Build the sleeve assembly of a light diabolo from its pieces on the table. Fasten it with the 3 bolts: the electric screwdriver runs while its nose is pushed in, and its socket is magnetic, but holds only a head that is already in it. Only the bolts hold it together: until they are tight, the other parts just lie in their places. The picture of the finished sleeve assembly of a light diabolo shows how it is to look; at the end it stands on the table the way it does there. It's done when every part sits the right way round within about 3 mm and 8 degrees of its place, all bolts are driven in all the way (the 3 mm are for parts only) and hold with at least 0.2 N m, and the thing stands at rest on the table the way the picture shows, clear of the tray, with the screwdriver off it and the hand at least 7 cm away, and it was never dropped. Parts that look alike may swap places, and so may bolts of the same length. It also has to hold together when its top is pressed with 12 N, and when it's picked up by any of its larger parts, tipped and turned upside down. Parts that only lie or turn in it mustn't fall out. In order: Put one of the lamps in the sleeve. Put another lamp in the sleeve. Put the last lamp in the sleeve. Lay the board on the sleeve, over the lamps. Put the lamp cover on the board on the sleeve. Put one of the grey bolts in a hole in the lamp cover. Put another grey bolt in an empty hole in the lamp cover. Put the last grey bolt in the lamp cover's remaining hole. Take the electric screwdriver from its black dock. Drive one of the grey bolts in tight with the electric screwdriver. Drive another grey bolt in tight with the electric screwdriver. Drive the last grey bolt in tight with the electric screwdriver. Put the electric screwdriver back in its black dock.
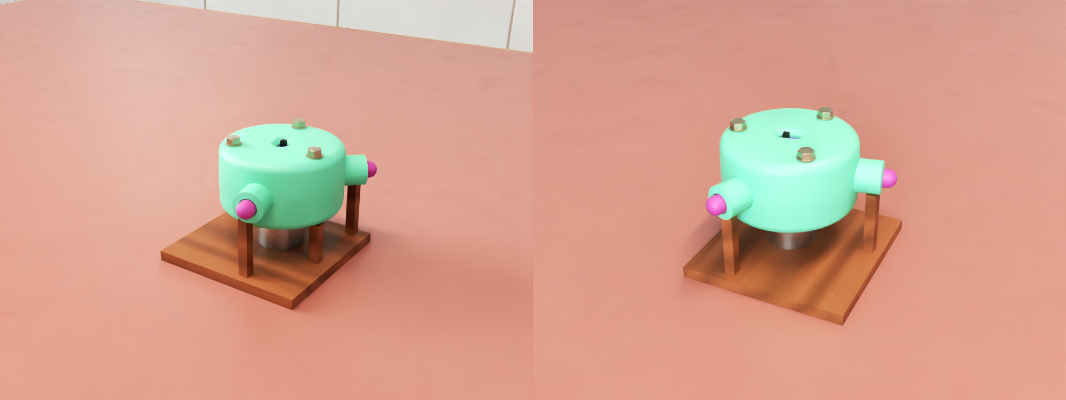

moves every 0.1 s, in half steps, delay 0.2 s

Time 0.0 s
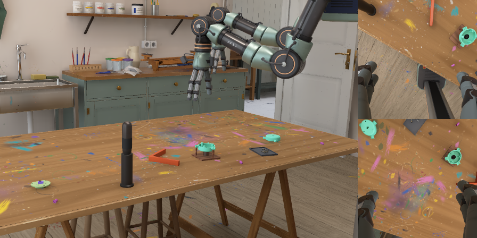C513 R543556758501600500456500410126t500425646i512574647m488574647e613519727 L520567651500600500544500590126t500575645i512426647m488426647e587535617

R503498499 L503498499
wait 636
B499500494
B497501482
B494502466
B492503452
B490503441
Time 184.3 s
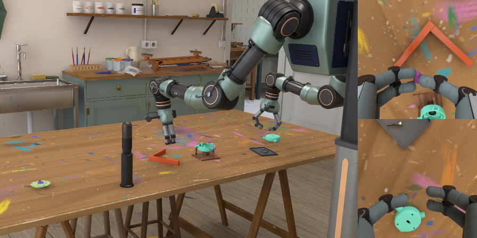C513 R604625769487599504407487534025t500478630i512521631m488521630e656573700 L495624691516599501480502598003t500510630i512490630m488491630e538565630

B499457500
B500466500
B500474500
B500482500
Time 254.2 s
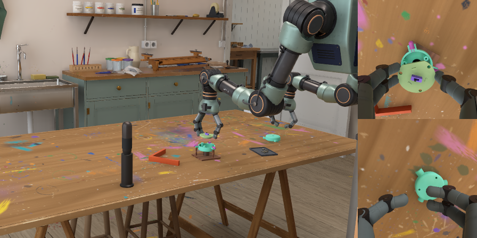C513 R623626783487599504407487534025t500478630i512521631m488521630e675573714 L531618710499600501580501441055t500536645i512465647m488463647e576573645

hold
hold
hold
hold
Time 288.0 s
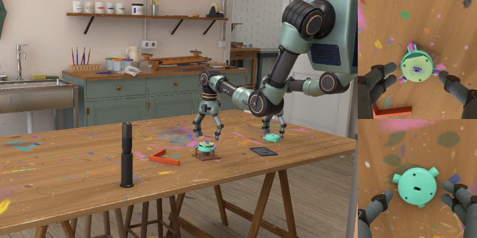C513 R616635790500600500445500583080t500450646i512548647m488548646e662563725 L531620710499600500580501440069t500544645i512458646m488458647e577573646

R501510498
R501506496
hold
hold
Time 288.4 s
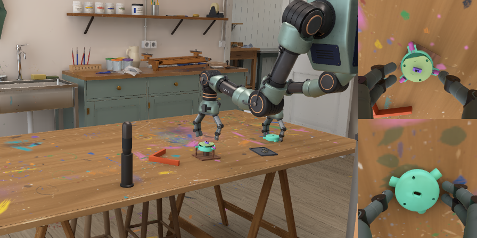C513 R616639790500600500445499583080t500450646i512548647m488548646e662562726 L531620710499600500580501440069t500544645i512458646m488458647e577573646

hold
Rt500502500i500499500m500499500
Rt500506500i500496500m500496500
Rt500510500i500493500m500493500
Rt500510499i500492500m500492500
Rt500509499i500493500m500493500
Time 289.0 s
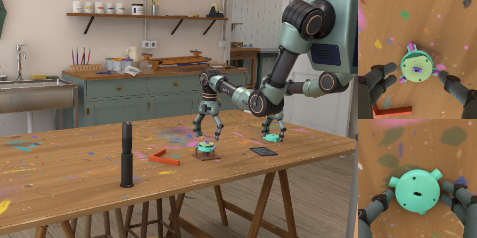C513 R616639789499600500445499583076t500453646i512547647m488546646e662562726 L531620710499600500580501440069t500544645i512458646m488458647e577573646

Rt500510499i500491500m500492500
Ri500490499m500492499
Rt500509499m500492499
Rt500510499i500490499
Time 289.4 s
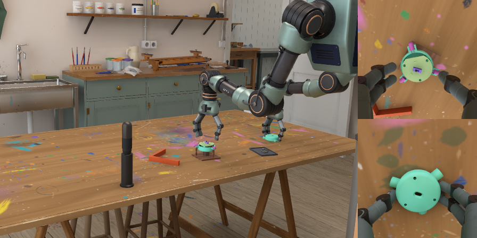C513 R616639790499600501445499583064t500460645i512542647m488540647e662562726 L531620710499600500580501440069t500544645i512458646m488458647e577573646

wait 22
R501498498
R501492498
R503484497500498500500
R506468489500490500500
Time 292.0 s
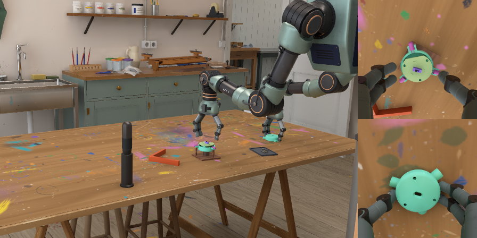C513 R616639789500600500445499583064t500460645i512541646m488540646e662562726 L531620710499600500580501440069t500544645i512458646m488458647e577573646

R509452480502478501500
R515438465502464501500
R524430453500454500500
R526432452498452499500 L501498498
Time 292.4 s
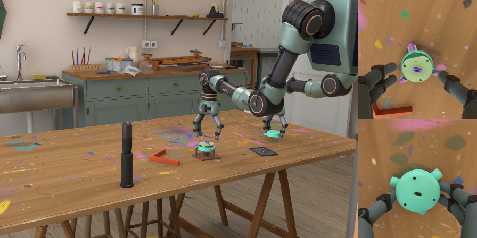C513 R618632787499600501436499577064t500460645i512541646m488540646e664565723 L531620710499600500580501440069t500544645i512458646m488458647e577573646

R524438458498456499500
R517452470499466497500
R512468479499478497500
R504486489498490499500
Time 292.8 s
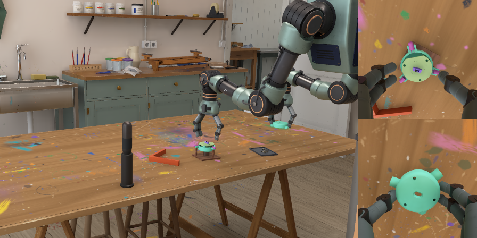C513 R622618778499600500415499553064t500460645i512541646m488540646e669572714 L531620710499600500580501440069t500544645i512458646m488458647e577573646

hold
hold
hold
hold
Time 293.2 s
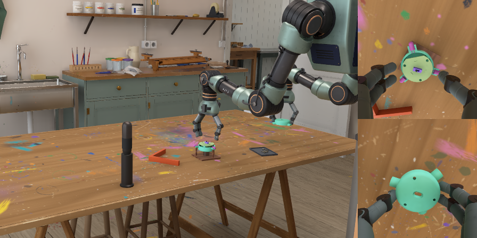C513 R623616776499600500412500547064t500460645i512541646m488540646e669572712 L531620710499600500580501440069t500544645i512458646m488458647e577573646

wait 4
B500504500
B500511500
B500521500
B500530500
B500539500
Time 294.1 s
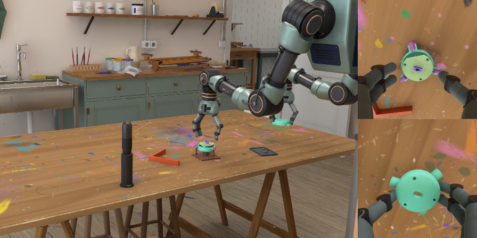C513 R622616775499600499412499547064t500460645i512541646m488540646e668572711 L530620710498600500580501440069t500544645i512458646m488458647e576573645

B500546500
B500554499
B501561499
B501565500
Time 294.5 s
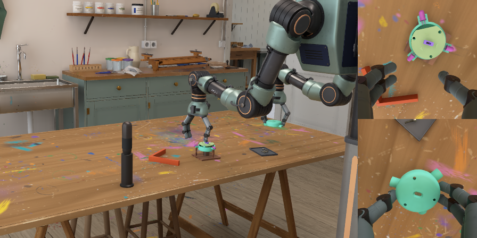C513 R609616766499600500412500547064t500460645i512541646m488540646e655572702 L517620701499600500580501440069t500544645i512458646m488458647e563573636

R498496495 B500568500
B500572500
B500572499
B500572500
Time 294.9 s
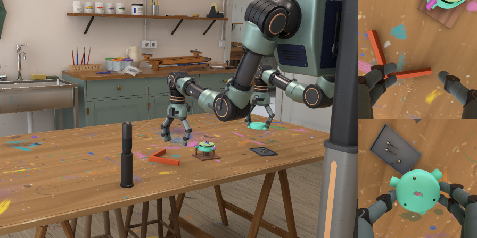C513 R588616751499600499412500547064t500460645i512541646m488540646e633572687 L495620686499600500580501440069t500544645i512458646m488458647e541573621

B500572500
B501568500
B501564499
B500560499
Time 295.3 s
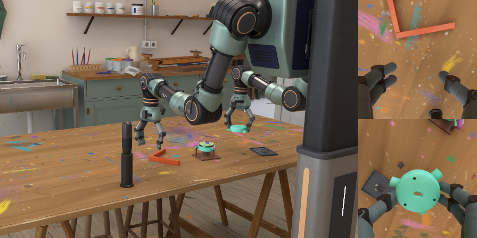C513 R563616733499600500412500547064t500460645i512541646m488540646e609572670 L471620668499600500580501440069t500544645i512458646m488458647e517573603

B500554500
B500546500
B500539500
B500531500
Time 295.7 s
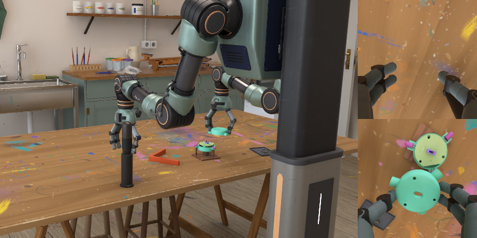C513 R542616719500600500412500547064t500460645i512541646m488540646e588572655 L450620654499600500580501440069t500544645i512458646m488458647e496573589

B500520500
B500511500
hold
hold
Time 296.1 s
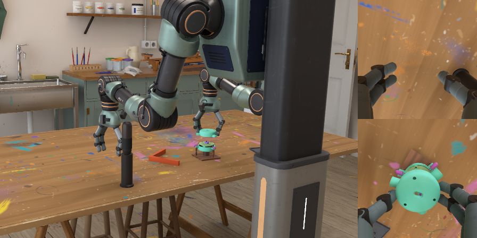C513 R531616711500600500412500547064t500460645i512541646m488540646e577572647 L438620646499600500580501440069t500544645i512458646m488458647e485573581

hold
hold
hold
hold
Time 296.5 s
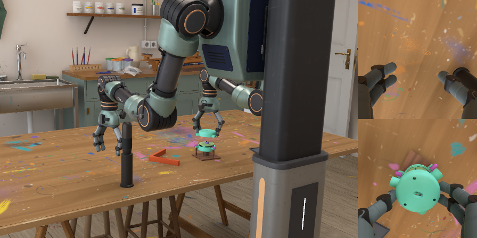C513 R531616711499600500412500547064t500460645i512541646m488540646e577572647 L439620646499600500580501440069t500544645i512458646m488458647e484573581

hold
hold
hold
hold
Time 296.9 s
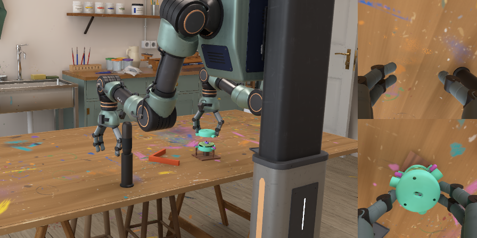C513 R531616711499600500412500547064t500460645i512541646m488540646e577572647 L438620646499600500580501440069t500544645i512458646m488458647e484573581

hold
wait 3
R501504498
R501510498
R501516498
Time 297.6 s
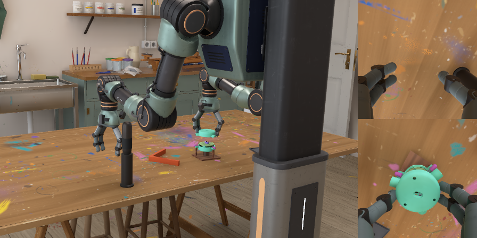C513 R531616711499600500412500547064t500460645i512541646m488540646e577572647 L438620646499600500580501440069t500544645i512458646m488458647e484573581

R501516498
R501514498
R501510498
hold
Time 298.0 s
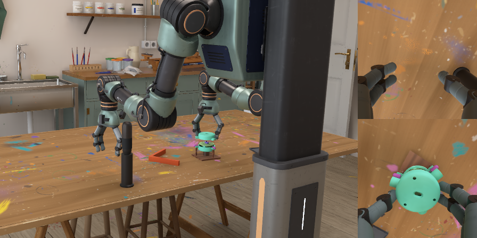C513 R531619711499600500412500547064t500460645i512541646m488540646e577573647 L438620646499600500580501440069t500544645i512458646m488458647e484573581

hold
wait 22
R503500499502500501500
R501502496504500501500
R502504494506500500500
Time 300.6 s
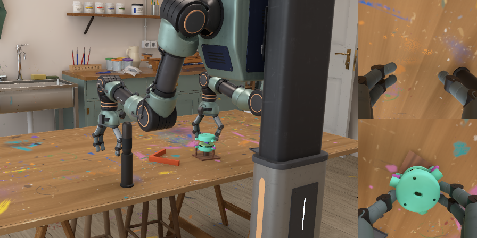C513 R531621711499600500412500547064t500460645i512541646m488540646e577573646 L438620646499600500580501440069t500544645i512458646m488458647e484573581

R501506492510500502500
R502510490510500502500
R503510492509500503500
R502510494
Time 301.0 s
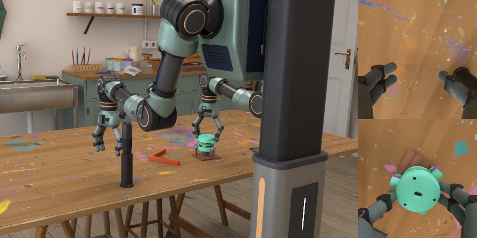C513 R531622710499600504412497547064t500460645i512541646m488540646e578574643 L438620646499600500580501440069t500544645i512458646m488458647e484573581

R501508496
R501504498
R501500503
hold
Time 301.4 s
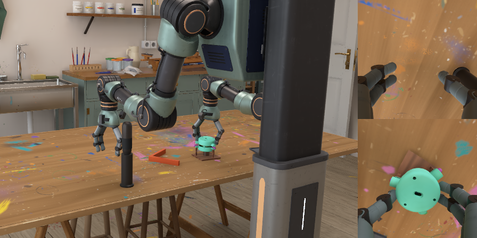C513 R531624709497600508412494547064t500460645i512541646m488540646e579575640 L438620646499600500580501440069t500544645i512458646m488458647e484573581

R501498503498498499500
R501500503494498498500
R501500504492500499500
R501498503492502499500
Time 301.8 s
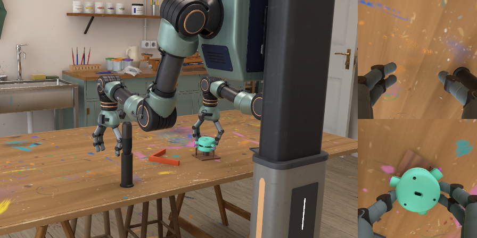C513 R531625710497600507412494547064t500460645i512541646m488540646e579575641 L438620646499600500580501440069t500544645i512458646m488458647e484573581

R502498501492500499500
hold
R501500498498500499500
R501500496498500499500
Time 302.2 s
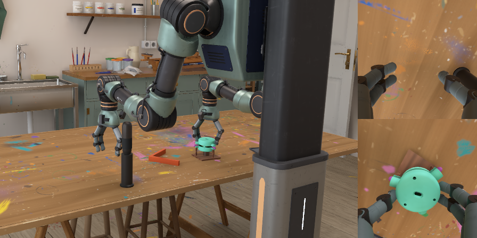C513 R531625711499600501412498547064t500460645i512541646m488540646e578574645 L438620646499600500580501440069t500544645i512458646m488458647e484573581

R501500498
R501502498
hold
R501500498
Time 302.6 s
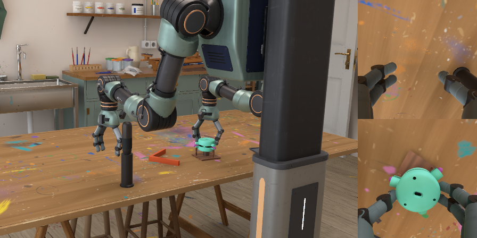C513 R531625710499600500412499547064t500460645i512541646m488540646e578573646 L438620646499600500580501440069t500544645i512458646m488458647e484573581

hold
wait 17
R503500499
R503502497
Rt500508499i500492500m500494500
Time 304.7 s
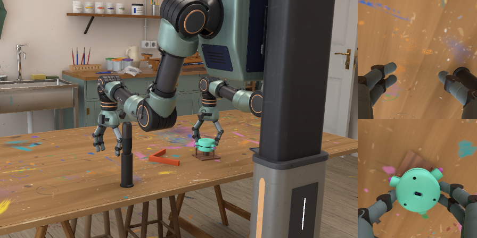C513 R531626710499600500412499547064t500460645i512541646m488540646e578573646 L438620646499600500580501440069t500544645i512458646m488458647e484573581

R501500498t500503500i500497500m500497500
Rt500499500i500501500m500501500
Rt500498500i500501500m500501500
Rt500499500
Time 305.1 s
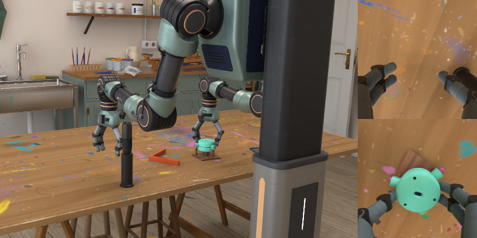C513 R531626710499600500412499547064t500459645i512542647m488540646e578573645 L438620646499600500580501440069t500544645i512458646m488458647e484573581

Rt500499500i500501500m500502500
Rt500498500i500503500m500503500
hold
Rt500497500i500502500m500503500
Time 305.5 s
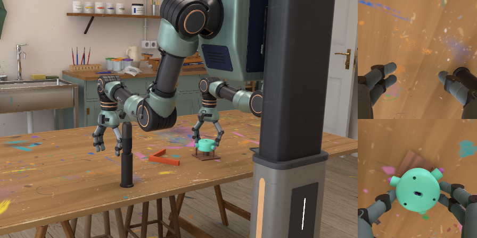C513 R531626710499600500412499547068t500457646i512543647m488541646e578573646 L438620646499600500580501440069t500544645i512458646m488458647e484573581

R501496498t500496500i500502500m500504500
R499492497
R499490497
R500490500
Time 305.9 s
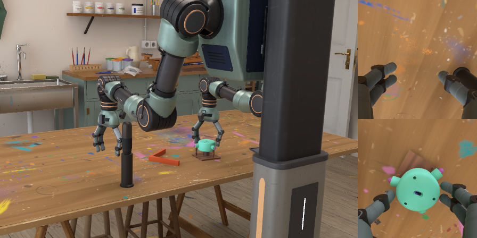C513 R531626710499600500412499547075t500454646i512546647m488546646e578573645 L438620646499600500580501440069t500544645i512458646m488458647e484573581

R503486499t500499500
R503480499
R501474498
R500470500
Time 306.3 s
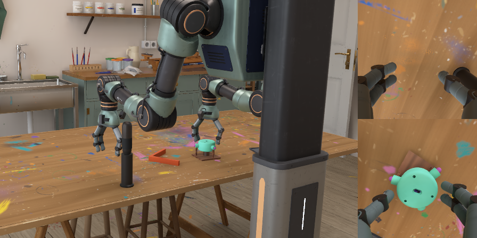C513 R531624710499600500412499547077t500452646i512547647m488547646e578573646 L438620646499600500580501440069t500544645i512458646m488458647e484573581

R501474498
R501482498
R501490498
hold
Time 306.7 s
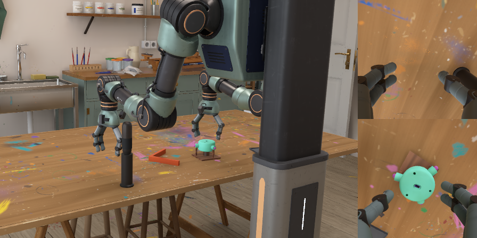C513 R531619710499600500412499547078t500452646i512547647m488547646e577573646 L438620646499600500580501440069t500544645i512458646m488458647e484573581

hold
hold
hold
hold
hold
hold
hold
hold
R503498499
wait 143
Rt500498501i500502501m500502501
Rt500491502i500509502m500509502
Rt500482502i500516502m500516502
Rt500479500i500518500m500517500
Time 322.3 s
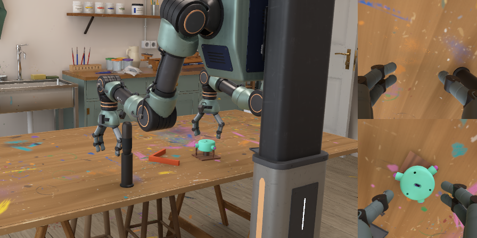C513 R531618710499600500412499547079t500451646i512547647m488547647e577573646 L438620646499600500580501440069t500544645i512458646m488458647e484573581

Rt500483498i500517498m500517498
Ri500512498m500512498
Rt500495499
Rt500498499
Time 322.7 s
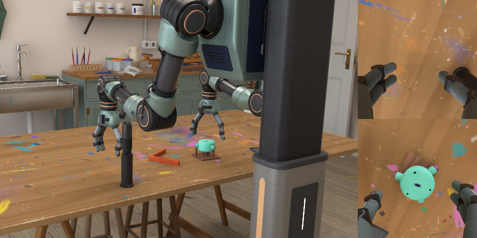C513 R531618710499600500412499547121t500429647i512567648m488567648e577573646 L438620646499600500580501440069t500544645i512458646m488458647e484573581

hold
hold
hold
hold
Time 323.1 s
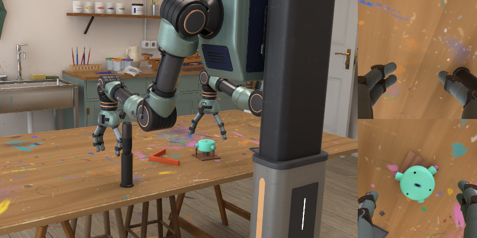C513 R531618710499600500412499547126t500425645i512574647m488574646e577573646 L438620646499600500580501440069t500544645i512458646m488458647e484573581

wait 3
R506498502500498500500t500508500i500492500m500492500
R517502506500494500500t500513500i500488500m500488500
R533504514500486500500t500512500i500489500m500488500
R554506522500478500500t500509500i500489500m500489500
R571506528500470500500t500506500i500489500m500489500
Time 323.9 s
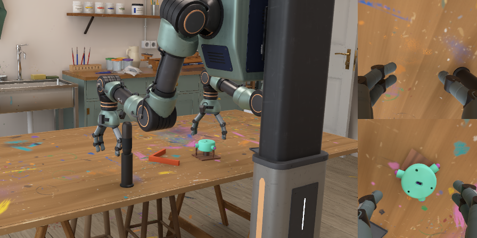C513 R533619711499600500410499544112t500435646i512564647m488564647e578573647 L438620646499600500580501440069t500544645i512458646m488458647e484573581

R582506532500466500500t500505500i500489500m500489500
R586504534502466501500t500505500i500489500m500489500
R588506534500466500500t500507500i500489497m500489496
R584508533500466500500t500508500i500489493m500488492
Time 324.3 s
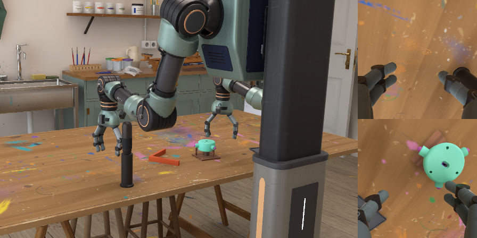C513 R548620718499600500403499523091t500443646i512552647m488551647e590573651 L438620646499600500580501440069t500544645i512458646m488458647e484573581

R581504534501464498500t500509500i500488487m500487486
R584500533501464498500t500509497i500488487m500488488
R589496537500464500500t500509493i500489491m500490492
R588498539500464500500t500508490i500490496m500490497
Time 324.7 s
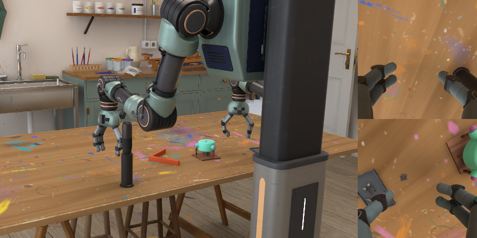C513 R565622725500600500400500498065t500453646i512535637m488534636e605571657 L438620646499600500580501440069t500544645i512458646m488458647e484573581

R589506541500462500500t500512487i500491499m500494499
R584518537500460500500t500510490i500494499m500494499
R574536529501460498500t500508494
R559548524503462499500t500506498
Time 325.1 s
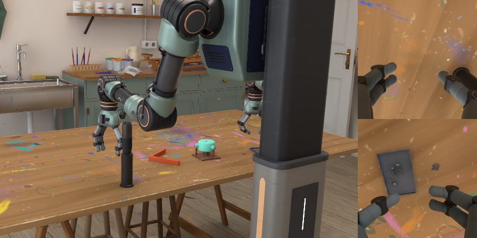C513 R584623734500600499404499471040t500467633i512523631m488524631e619566662 L439620646499600500580501440069t500544645i512458646m488458647e484573581

R541552517502470501500t500505500i500499500m500499500
R526546512502478501500t500506500
R512528502i500499500m500499500
R504510499501496498500t500506498i500498499m500497499
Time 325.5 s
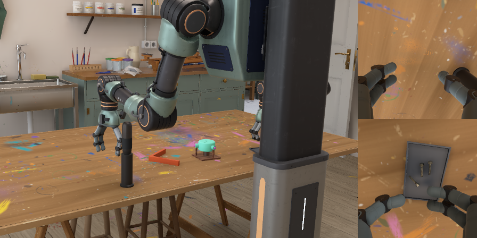C513 R595633739500600499414499449030t500474629i512521630m488521630e622563664 L439620646499600500580501440069t500544645i512458646m488458647e484573581

Rt500506497i500496498m500496498
R499498497t500500501i500501500m500501500
Ri500502501m500502501
Rt500497502
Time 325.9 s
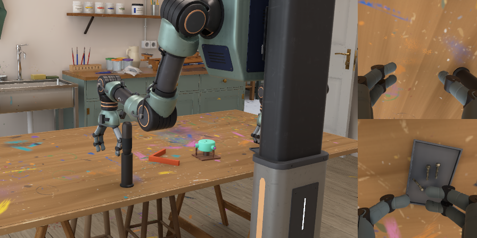C513 R596636739500600499416500446020t500481627i512519629m488518629e621563665 L438620646499600500580501440069t500544645i512458646m488458647e484573581

Ri500501501
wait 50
Rt500499500m500501500
R498498495t500497500i500502500m500503500
R496500492t500499500i500500499m500501500
R492504486t500497500i500503500m500503500
R488506481500502500500i500503500
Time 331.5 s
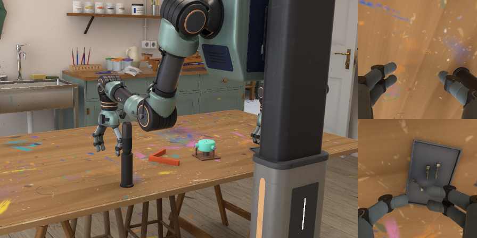C513 R596636739500600499416500446027t500477630i512522631m488522630e621563665 L438620646499600500580501440069t500544645i512458646m488458647e484573581

R486508476
R486510476500502500500
R488510481502502501500t500499500m500501500
R492510486
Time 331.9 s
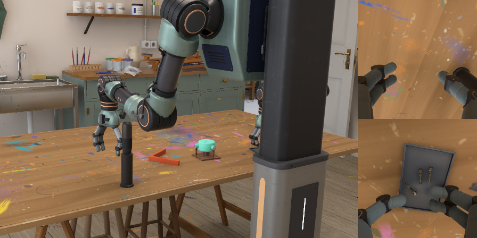C513 R594638736500600499415500447032t500475630i512524631m488524630e621565662 L438620646499600500580501440069t500544645i512458646m488458647e484573581

R496508494
R496504499
R494500500
R492498499
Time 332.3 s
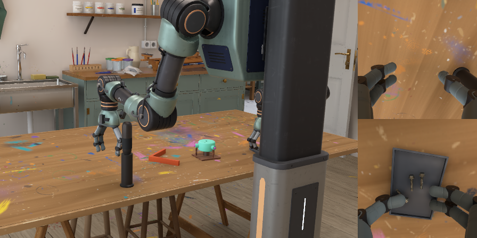C513 R592640733500600500415500448034t500474629i512525631m488525630e620566660 L438620646499600500580501440069t500544645i512458646m488458647e484573581

R489496500
R489496500
R491494501
R495490502
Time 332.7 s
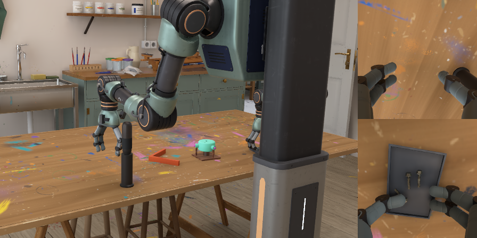C513 R590641734500600500415500447034t500474629i512525631m488525630e619566661 L438620646499600500580501440069t500544645i512458646m488458647e484573581

R502486505
R510482508
R517482513
R520486516
